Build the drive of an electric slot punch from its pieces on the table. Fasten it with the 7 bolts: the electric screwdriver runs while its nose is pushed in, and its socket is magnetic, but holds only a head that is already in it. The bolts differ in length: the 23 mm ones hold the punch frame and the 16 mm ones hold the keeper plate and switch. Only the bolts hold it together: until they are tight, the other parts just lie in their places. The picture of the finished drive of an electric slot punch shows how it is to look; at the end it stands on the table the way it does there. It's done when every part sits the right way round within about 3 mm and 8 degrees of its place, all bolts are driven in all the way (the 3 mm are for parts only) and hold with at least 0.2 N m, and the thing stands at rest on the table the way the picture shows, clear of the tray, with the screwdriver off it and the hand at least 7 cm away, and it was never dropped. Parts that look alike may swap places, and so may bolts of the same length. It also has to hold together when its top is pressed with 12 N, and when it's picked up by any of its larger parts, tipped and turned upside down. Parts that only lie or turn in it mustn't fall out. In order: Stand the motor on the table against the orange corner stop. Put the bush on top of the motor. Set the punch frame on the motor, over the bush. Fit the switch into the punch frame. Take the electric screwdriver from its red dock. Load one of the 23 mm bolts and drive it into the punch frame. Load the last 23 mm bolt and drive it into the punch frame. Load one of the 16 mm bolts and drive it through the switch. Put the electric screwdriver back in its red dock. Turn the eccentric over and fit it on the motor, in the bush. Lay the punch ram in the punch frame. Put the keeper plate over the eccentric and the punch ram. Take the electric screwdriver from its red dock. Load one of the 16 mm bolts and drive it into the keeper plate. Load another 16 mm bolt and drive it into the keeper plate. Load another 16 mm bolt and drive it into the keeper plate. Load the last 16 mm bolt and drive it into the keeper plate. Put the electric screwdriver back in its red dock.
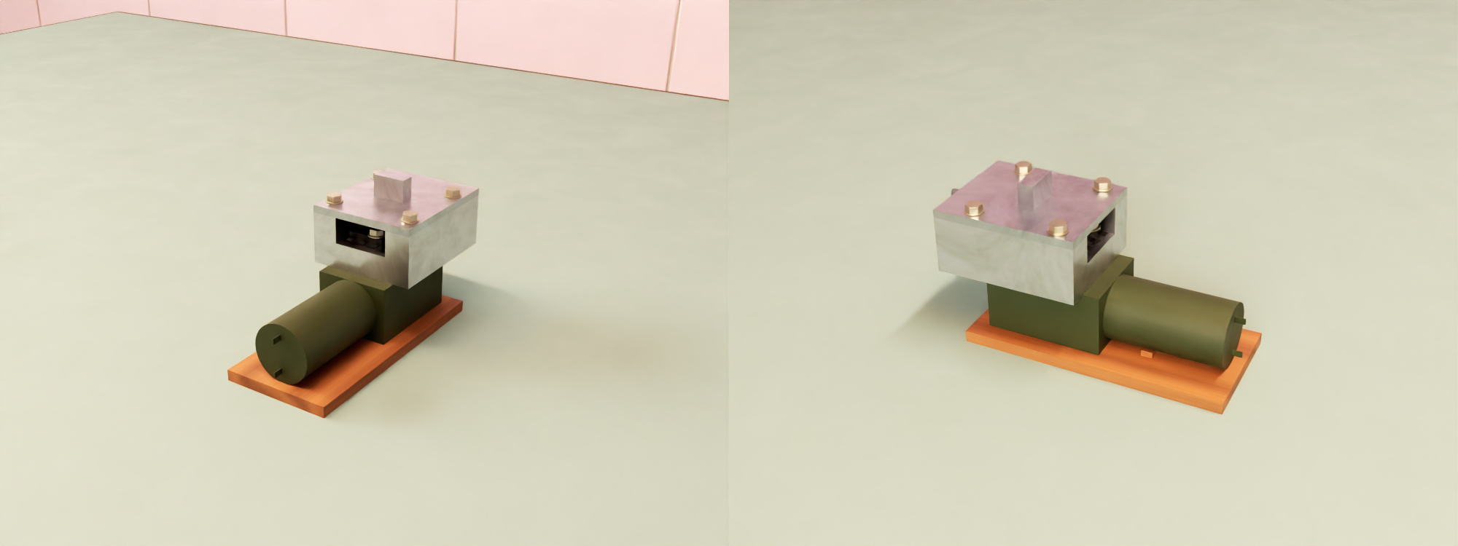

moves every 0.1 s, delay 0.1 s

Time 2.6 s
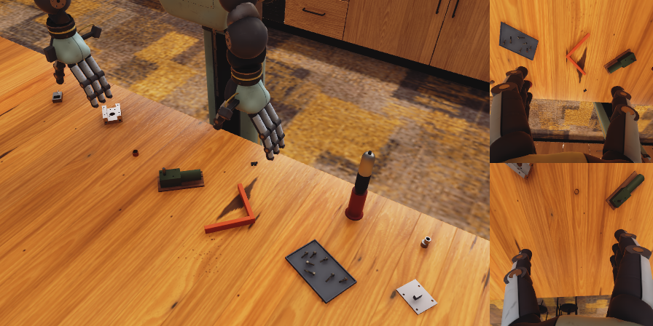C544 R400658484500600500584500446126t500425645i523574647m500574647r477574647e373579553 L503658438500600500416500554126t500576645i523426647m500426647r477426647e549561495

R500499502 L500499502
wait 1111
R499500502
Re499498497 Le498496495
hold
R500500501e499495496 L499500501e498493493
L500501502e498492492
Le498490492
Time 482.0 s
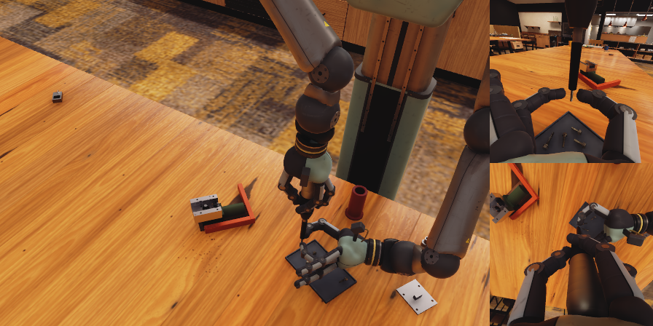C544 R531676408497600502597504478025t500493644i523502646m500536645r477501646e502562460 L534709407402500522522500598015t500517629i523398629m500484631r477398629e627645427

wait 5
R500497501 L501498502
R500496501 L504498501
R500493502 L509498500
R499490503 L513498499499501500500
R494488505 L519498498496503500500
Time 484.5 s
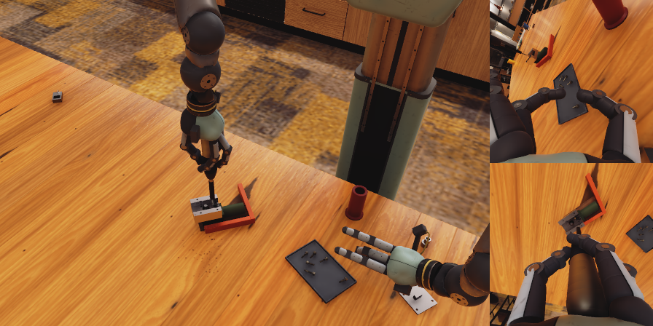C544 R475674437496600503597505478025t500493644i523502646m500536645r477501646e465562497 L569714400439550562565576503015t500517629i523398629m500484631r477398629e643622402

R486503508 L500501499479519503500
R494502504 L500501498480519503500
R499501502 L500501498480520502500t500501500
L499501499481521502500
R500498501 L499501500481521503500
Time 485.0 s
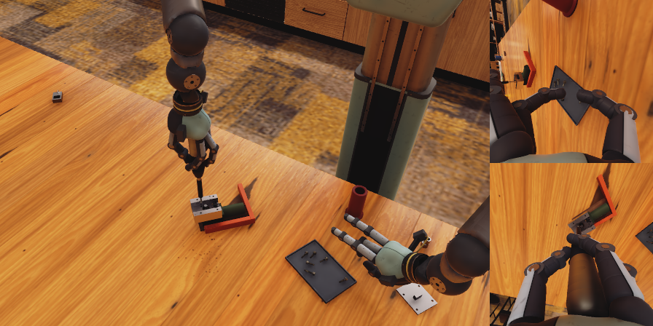C544 R471676439496600503597505478025t500493644i523502646m500536645r477501646e464563499 L568716398459570558552570451015t500517629i523398629m500484631r477398629e640614397

R500498501499500500500 L498501500481521502500
L496501500482522502500
L493501500482523502500
L489502501482523501500
L485502501483522500500
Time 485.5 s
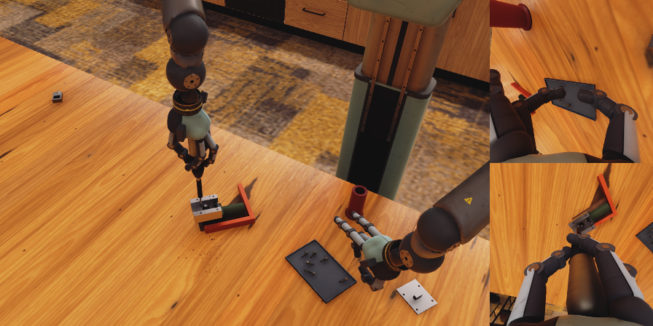C544 R471676439496600502597505478025t500493644i523502646m500536645r477501646e464563499 L566718397478587544520548415016t500518629i523398629m500484631r477398629e634607394

L480502501484523500500
R501498501 L477503501484523500500
L473503501484524499500
L470503502484524498500
L469503502485523498500
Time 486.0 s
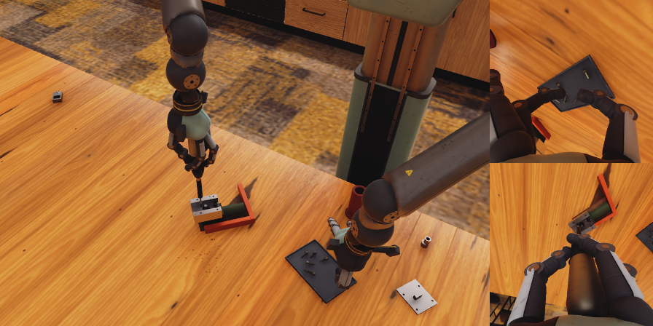C544 R471676439496600502597505478025t500493644i523502646m500536645r477501646e464563499 L552720397495597523479521405016t500518629i523398629m500484631r477398629e613603397

L472505502487521498500
L478506503489517498500
L483506503492512498500
L490505501495507499500
L497505501497504500500
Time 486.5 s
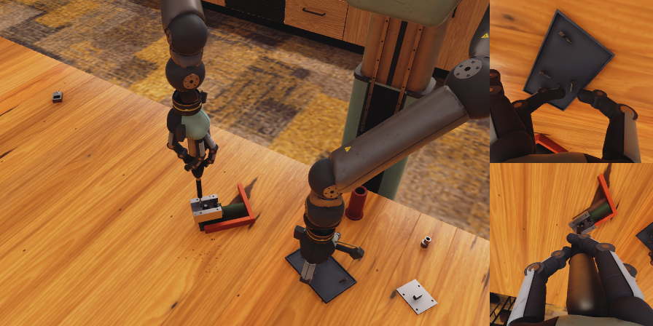C544 R471676439496600502597505478025t500493644i523502646m500536645r477501646e464563499 L540724397502600506453506412016t500518629i523398629m500484631r477398629e596604406

L501503501
L502501501
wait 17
Ri500499500
hold
hold
Ri500498499
hold
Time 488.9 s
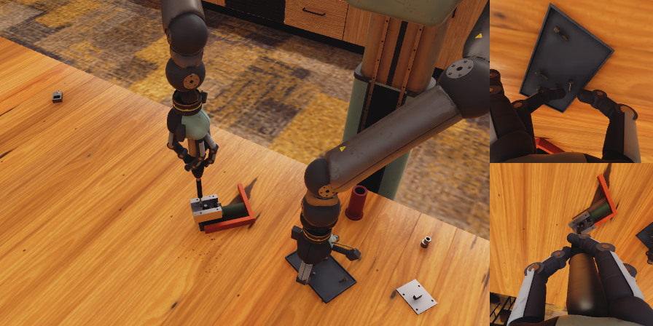C544 R471676439496600502597505478025t500493644i523502646m500536645r477501646e464563499 L540725397502600505452505412016t500518629i523398629m500484631r477398629e595604406

hold
hold
hold
hold
hold
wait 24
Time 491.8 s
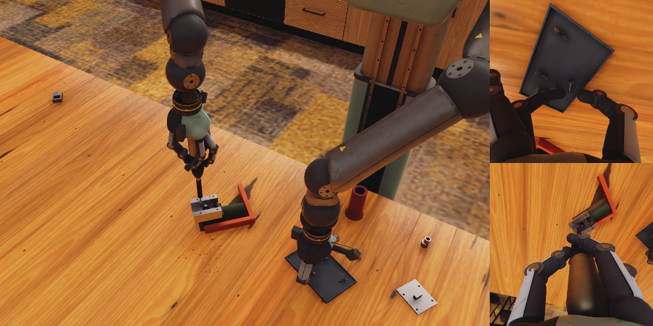C544 R471676439496600502597505478025t500493644i523502646m500536645r477501646e464563499 L540725397502600505452505412016t500518629i523398629m500484631r477398629e595604406

hold
hold
hold
hold
hold
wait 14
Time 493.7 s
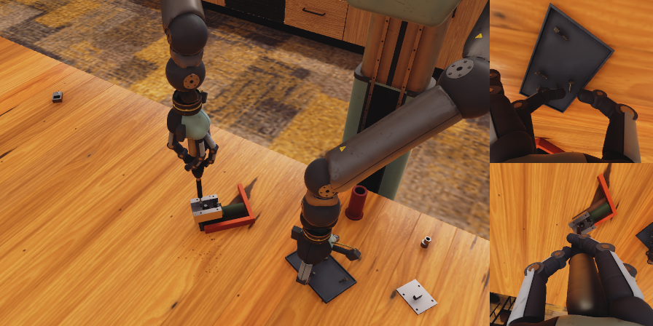C544 R471676439496600502597505478025t500493644i523502646m500536645r477501646e464563499 L540725397502600505452505412016t500518629i523398629m500484631r477398629e595604406

hold
hold
hold
Rt500518490
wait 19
Ri500498499
hold
hold
R501500501
R501502502
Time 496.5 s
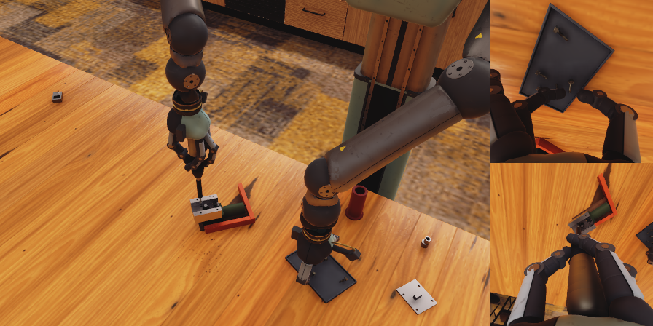C544 R471676439496600502597505478025t500493644i523502646m500536645r477501646e464563499 L540725397502600505452505412016t500518629i523398629m500484631r477398629e595604406

R501505503
R502506503
R502505502
R502503501
hold
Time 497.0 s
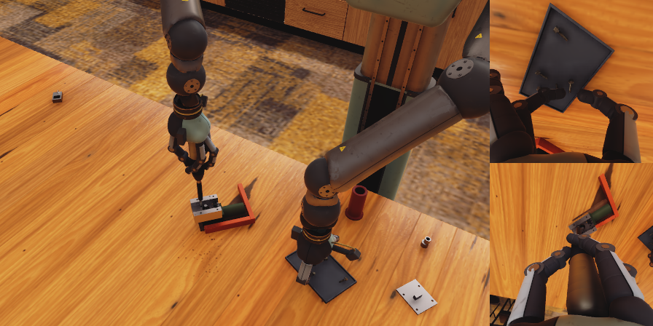C544 R471679440496600502597505478025t500493644i523502646m500536645r477501646e464565499 L540725397502600505452505412016t500518629i523398629m500484631r477398629e595604406

hold
hold
R501498501
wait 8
R501499501
hold
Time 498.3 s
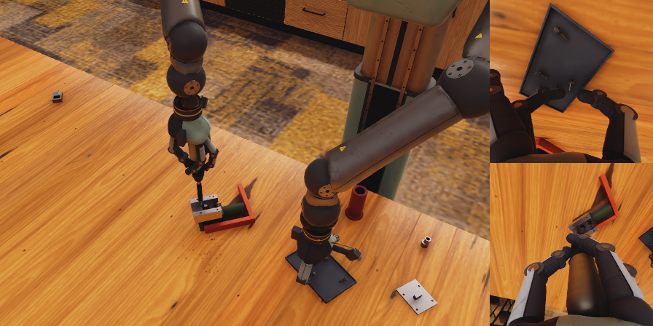C544 R471680440496600502597505478025t500493644i523502646m500536645r477501646e463565499 L540725397502600505452505412016t500518629i523398629m500484631r477398629e595604406

R501499501t500519490i500498500r500498499
R502499501
hold
Ri500497499
R501498500
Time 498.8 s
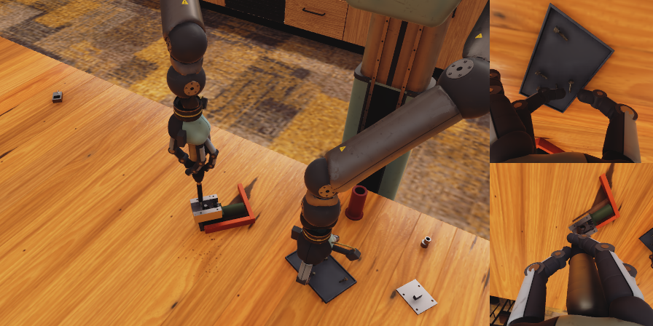C544 R471680440496600502597505478025t500493644i523503647m500536645r477501646e463565499 L540725397502600505452505412016t500518629i523398629m500484631r477398629e595604406

R500498499
hold
hold
R502497500500500501500
hold
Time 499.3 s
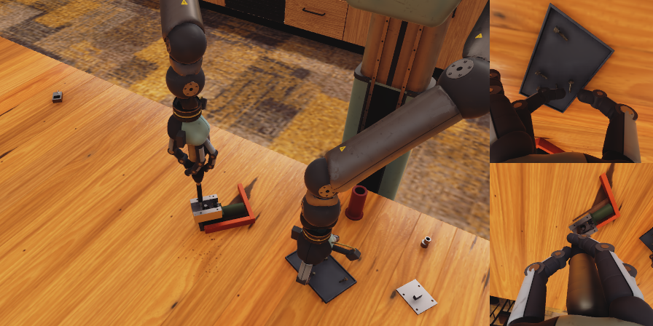C544 R470681440496600502597505478025t500493644i523502647m500536645r477501646e464566499 L540725397502600505452505412016t500518629i523398629m500484631r477398629e595604406

R502498501
hold
R501499501
R501500501
R501501501
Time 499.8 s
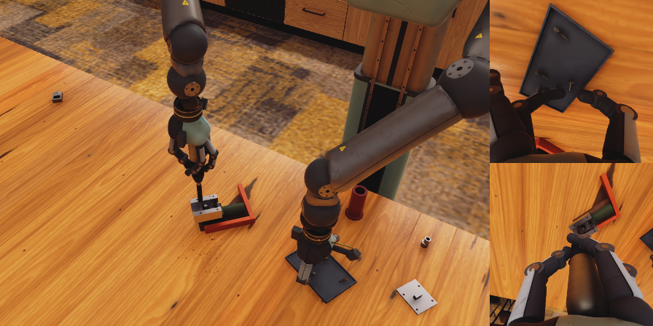C544 R470681440495600502597505478025t500493644i523502647m500536645r477501646e464566499 L540725397502600505452505412016t500518629i523398629m500484631r477398629e595604406

R502502500i500496498r500499500
R502503500
R502503500
R501502501i500497499r500498499
R501502501i500498499
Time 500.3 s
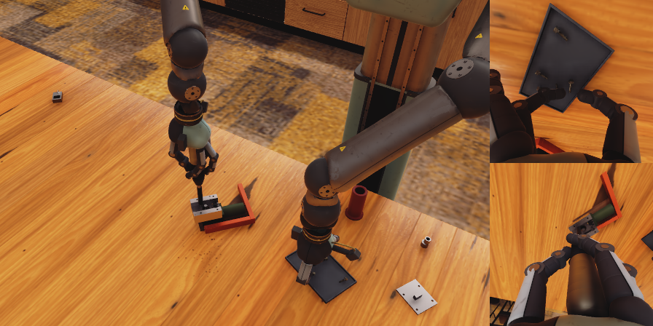C544 R471683440495600503597505478025t500493644i523502646m500536645r477501646e464567498 L540725397502600505452505412016t500518629i523398629m500484631r477398629e595604406

R502502500
R502502500m500476494
R501498501
hold
hold
hold
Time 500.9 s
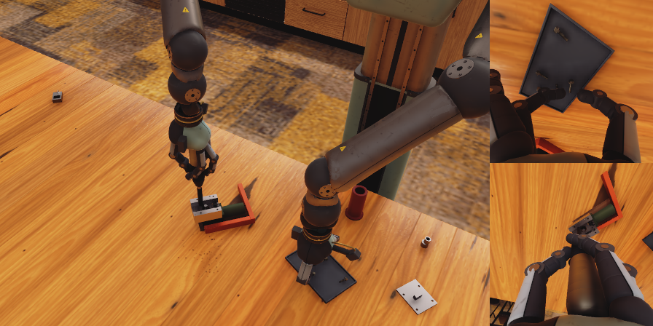C544 R470684440495600502597505478025t500493644i523502646m500536645r477501646e464568498 L540725397502600505452505412016t500518629i523398629m500484631r477398629e595605406

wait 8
R502499500
hold
R502500501
hold
hold
hold
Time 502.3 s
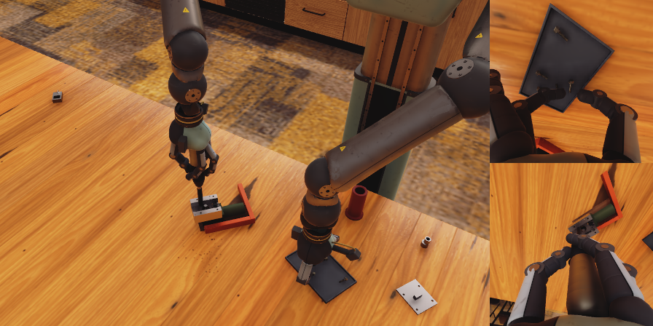C544 R471684440495600502597505478025t500493644i523501646m500536645r477501646e464568498 L540725397502600505452505412016t500518629i523398629m500484631r477398629e595604406

hold
R501498500
hold
hold
hold
hold
hold
hold
hold
hold
hold
hold
hold
hold
Rr500499500
hold
hold
Rr500498499
hold
hold
hold
hold
hold
hold
Ri500499500
Rt500519489
hold
Ri500498499
Rr500499500
hold
hold
Rr500498499
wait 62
R501497501
hold
R502496501
hold
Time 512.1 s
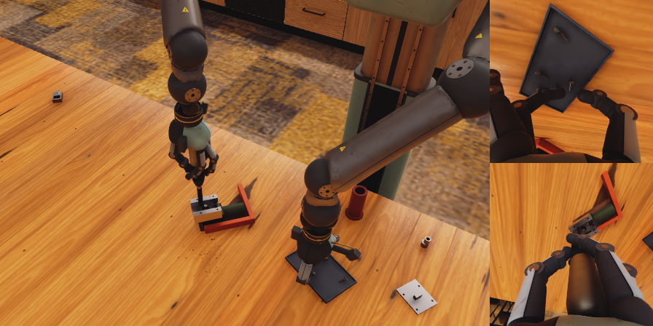C544 R471684440495600502597505478025t500493644i523502646m500536645r477500646e464568498 L540725397502600505452505412016t500518629i523398629m500484631r477398629e595604406

hold
hold
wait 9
R502500501
R502502501
R501501501
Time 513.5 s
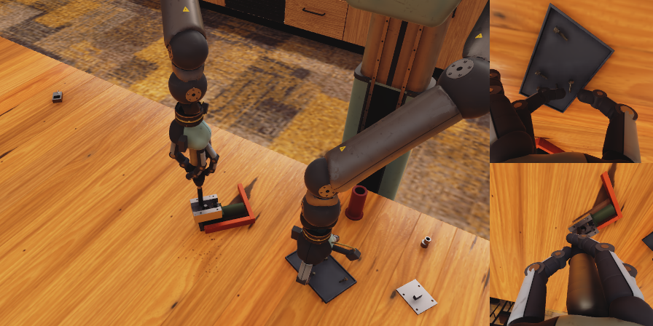C544 R471684440495600502597505478025t500493644i523502646m500536645r477500646e464568498 L540725397502600505452505412016t500518629i523398629m500484631r477398629e595604406

R502498501i500499500
hold
hold
Ri500498499
hold
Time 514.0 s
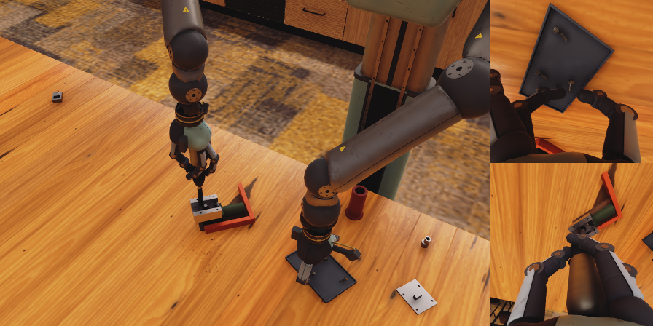C544 R471684440495600502597505478025t500493644i523502646m500536645r477500646e464568498 L540725397502600505452505412016t500518629i523398629m500484631r477398629e595604406

hold
hold
hold
hold
hold
hold
hold
R501499501
R501500501
hold
R502500501
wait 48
Ri500499500
hold
hold
Ri500498499
hold
hold
hold
hold
hold
hold
hold
hold
hold
hold
hold
hold
hold
hold
hold
hold
hold
hold
hold
hold
hold
hold
hold
hold
hold
hold
hold
hold
hold
hold
hold
hold
hold
hold
hold
hold
hold
hold
R501499501
R502498501
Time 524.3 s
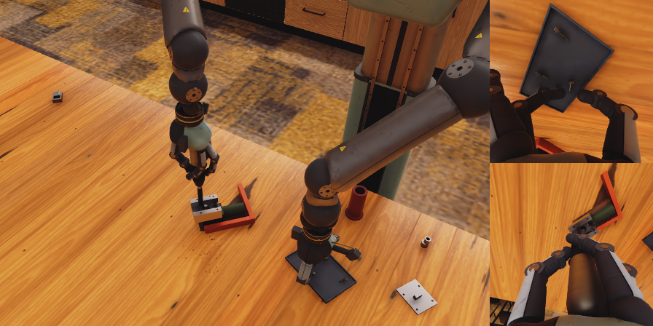C544 R471684440495600502597505478025t500493644i523501646m500536645r477500646e464568498 L540725397502600505452505412016t500518629i523398629m500484631r477398629e595604406

R502498501
Rr500499500
hold
hold
hold
Rr500498499
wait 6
R502499501
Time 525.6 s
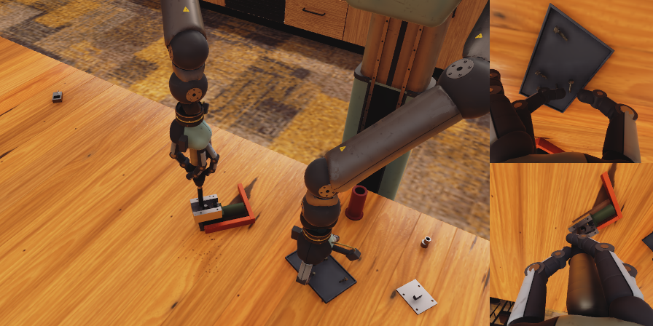C544 R471684440495600502597505478025t500493644i523501646m500536645r477500646e464568498 L540725397502600505452505412016t500518629i523398629m500484631r477398629e595604406

R502501501
hold
R501498501
hold
hold
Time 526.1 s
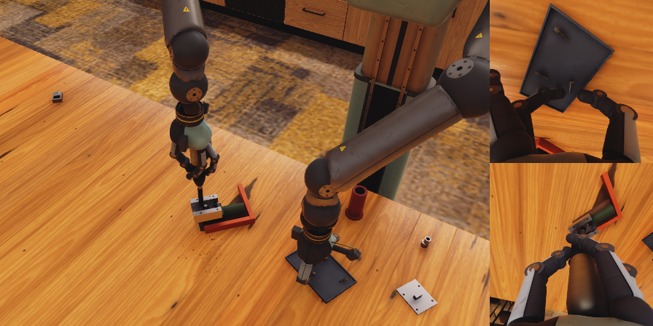C544 R471684440495600502597505478025t500493644i523501646m500536645r477500646e464568498 L540725397502600505452505412016t500518629i523398629m500484631r477398629e595605406

hold
hold
hold
hold
hold
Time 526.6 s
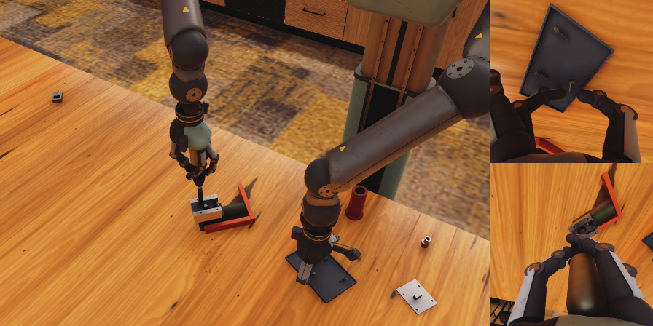C544 R471684440495600502597505478025t500493644i523501646m500536645r477500646e464568498 L540725397502600505452505412016t500518629i523398629m500484631r477398629e595604406

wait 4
R501499501
R501500501
R502501501
hold
hold
R501498501
hold
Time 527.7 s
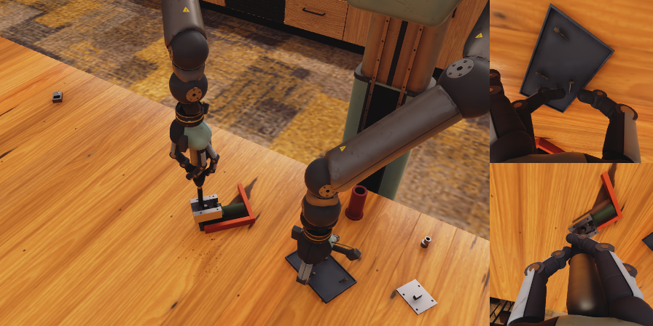C544 R471684440495600502597505478025t500493644i523501646m500536645r477500646e464568498 L540725397502600505452505412016t500518629i523398629m500484631r477398629e595605406

hold
hold
hold
hold
hold
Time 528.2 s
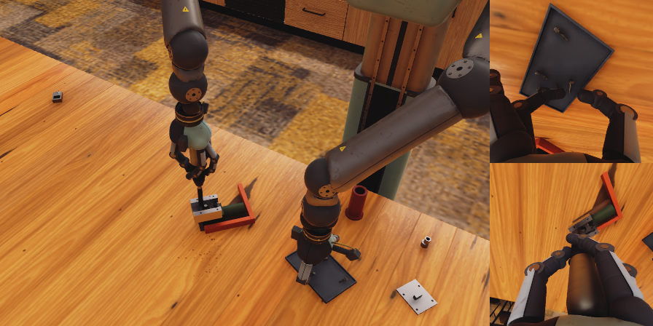C544 R471684441495600502597505478025t500493644i523501646m500536645r477500646e464568498 L540725397502600505452505412016t500518629i523398629m500484631r477398629e595604406

hold
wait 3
R501499500
R501500500
R502500500
hold
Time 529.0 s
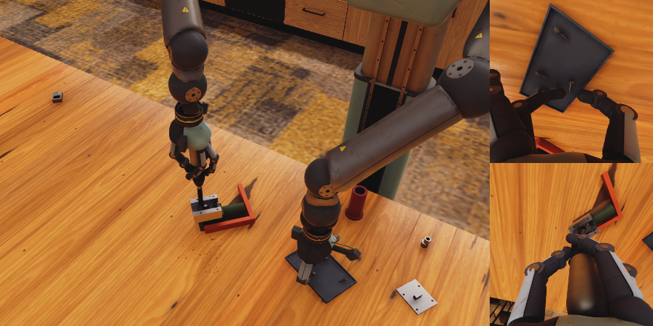C544 R471684440495600502597505478025t500493644i523501646m500536645r477500646e464568498 L540725397502600505452505412016t500518629i523398629m500484631r477398629e595604406

R503499501
R503499502
R502500502
R501500503
R500500503
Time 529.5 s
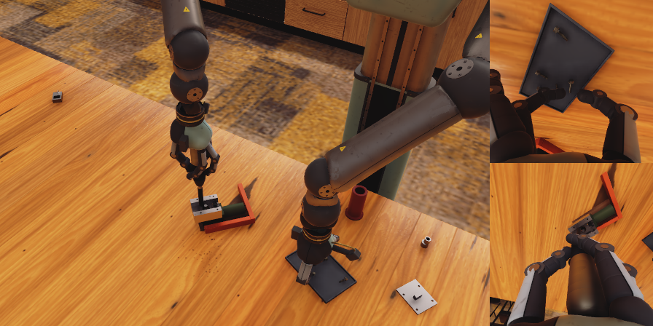C544 R471684441495600502597505478025t500493644i523501646m500536645r477500646e463568499 L540725397502600505452505412016t500518629i523398629m500484631r477398629e595604406

R499500502
R499500500
R500500499
R501500498
R502500498
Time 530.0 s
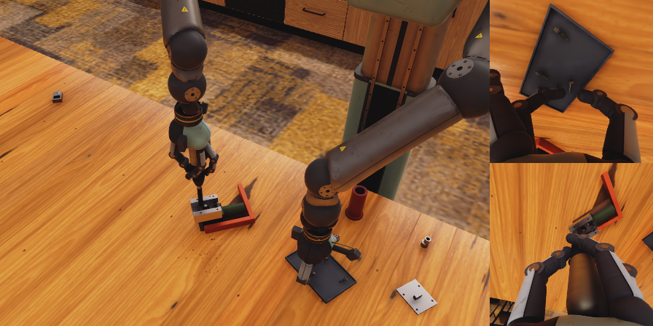C544 R470684440495600502597505478025t500493644i523501646m500536645r477500646e464568498 L540725397502600505452505412016t500518629i523398629m500484631r477398629e595604406

R504500499
R505500500
R505499501i500499500
R504499502
R502500503
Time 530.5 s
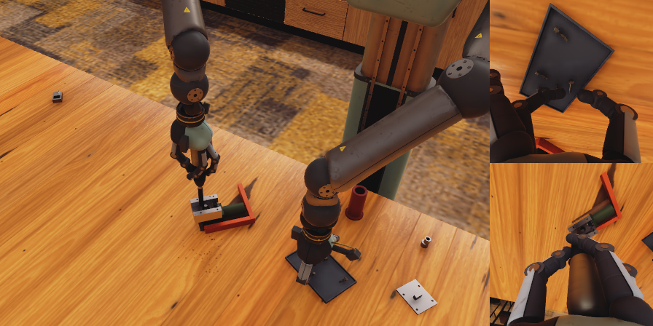C544 R471684440495600502597506478025t500493644i523502646m500536645r477500646e464568498 L540725397502600505452505412016t500518629i523398629m500484631r477398629e595605406

R501500504
R499500503i500498499
R498500501
R498500500
R498500498
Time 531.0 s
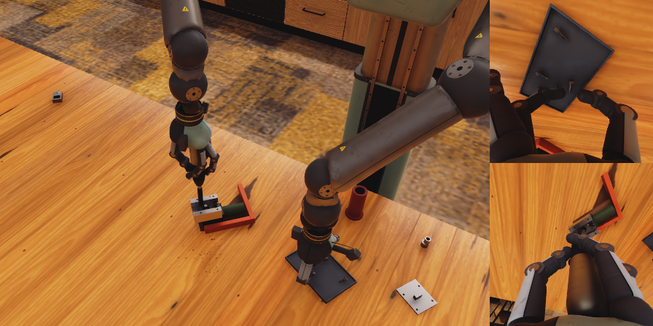C544 R470684441495600502597505478025t500493644i523502646m500537645r477500646e463568499 L540725397502600505452505412016t500518629i523398629m500484631r477398629e595604406

R500499497
R502499497
R504500499
R504500501
R503500502
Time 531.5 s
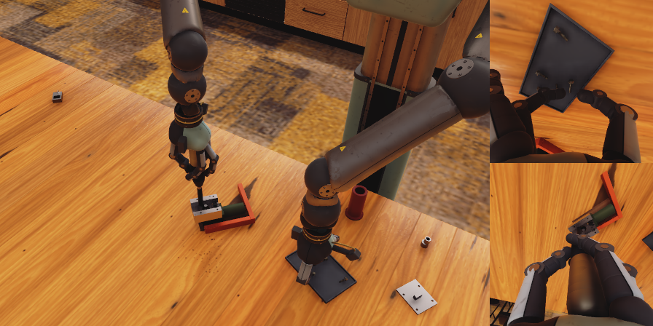C544 R471684440495600503597505478025t500493644i523501646m500536645r477500646e464569498 L540725397502600505452505412016t500518629i523398629m500484631r477398629e595604406

R501500503
hold
hold
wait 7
R501501501
R501502501
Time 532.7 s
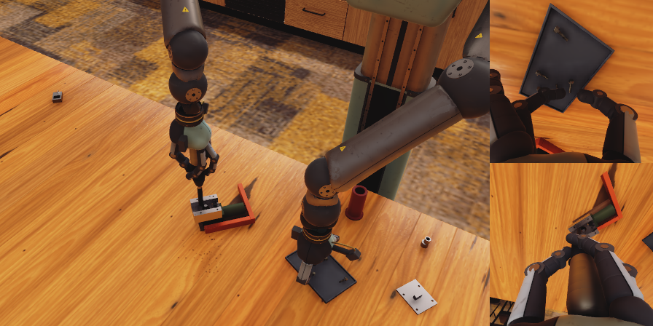C544 R471684441495600502597505478025t500493644i523501646m500537645r477500646e463569499 L540725397502600505452505412016t500518629i523398629m500484631r477398629e595604406

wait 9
R502501501
R502502501
R502503501
R502504501
R502505501
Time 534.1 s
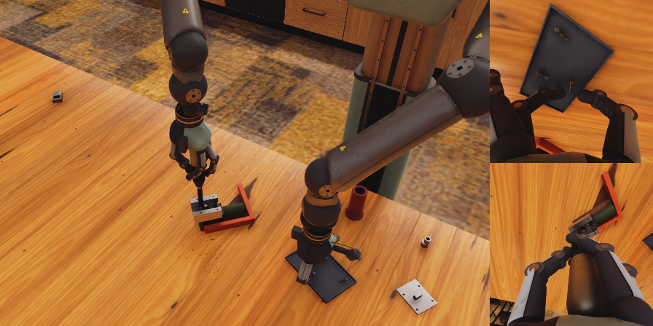C544 R471685440495600502597505478025t500493644i523501646m500536645r477500646e464569498 L540725397502600505452505412016t500518629i523398629m500484631r477398629e595604406

hold
R501504502
hold
hold
hold
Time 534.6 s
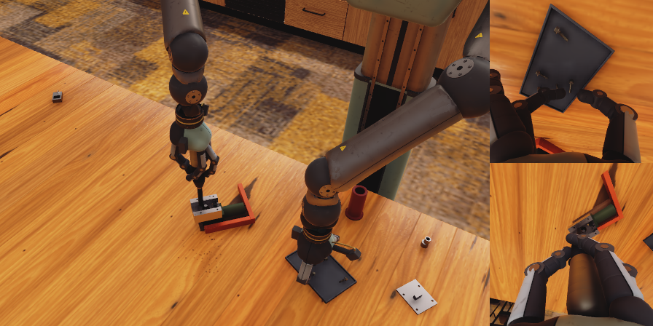C544 R471685440495600502597505478025t500493644i523501646m500536645r477500646e464569498 L540725397502600505452505412016t500518629i523398629m500484631r477398629e595605406

Rt500518490
R501504502
hold
R502504502
hold
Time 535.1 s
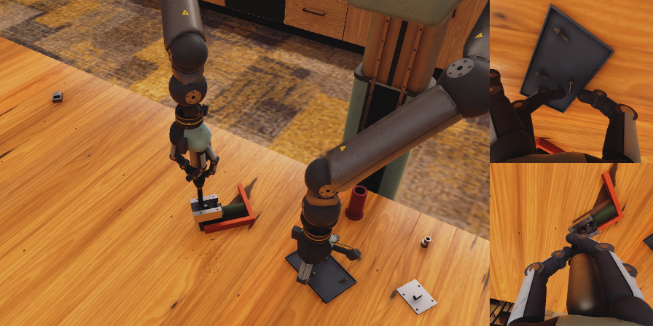C544 R471686440495600502597505478025t500493644i523501646m500536645r477500646e464570498 L540725397502600505452505412016t500518629i523398629m500484631r477398629e595605406

hold
hold
R502504501
hold
R501504501
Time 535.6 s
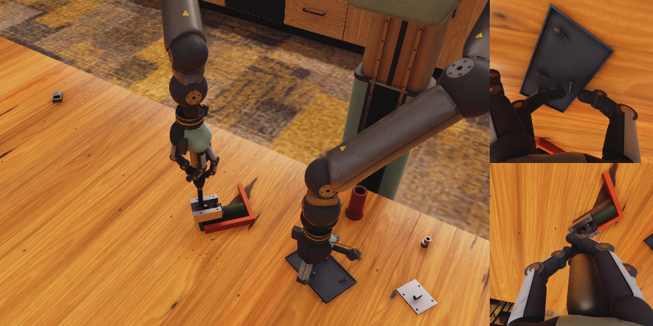C544 R471686440495600502597505478025t500493644i523501646m500536645r477500646e464570498 L540725397502600505452505412016t500518629i523398629m500484631r477398629e595605406

hold
hold
R502504502
hold
hold
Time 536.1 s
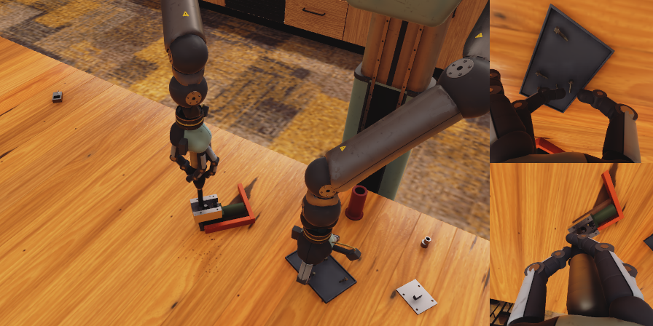C544 R471686440495600502597505478025t500493644i523501646m500536645r477500646e464570498 L540725397502600505452505412016t500518629i523398629m500484631r477398629e595605406

hold
hold
hold
hold
R502504501
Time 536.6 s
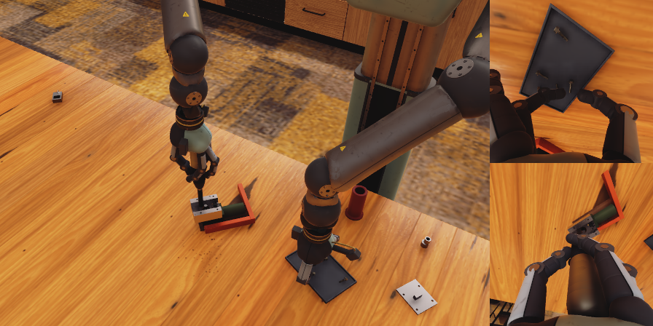C544 R471686440495600502597505478025t500493644i523501646m500536645r477500646e464570498 L540725397502600505452505412016t500518629i523398629m500484631r477398629e595605406

hold
hold
hold
hold
hold
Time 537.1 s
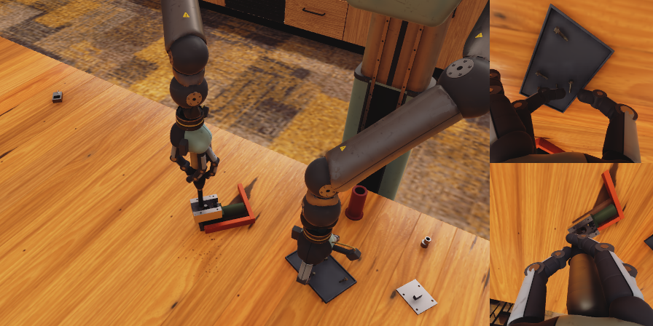C544 R471687440495600502597505478025t500493644i523501646m500536645r477500646e464570498 L540725397502600505452505412016t500518629i523398629m500484631r477398629e595605406

hold
R502504501
hold
R502503502
hold
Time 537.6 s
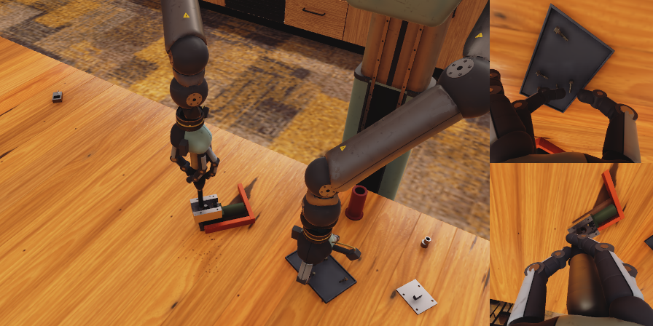C544 R471687440495600502597505478025t500493644i523500646m500536645r477500646e464570498 L540725397502600505452505412016t500518629i523398629m500484631r477398629e595605406

R502503501
hold
hold
R502503502
hold
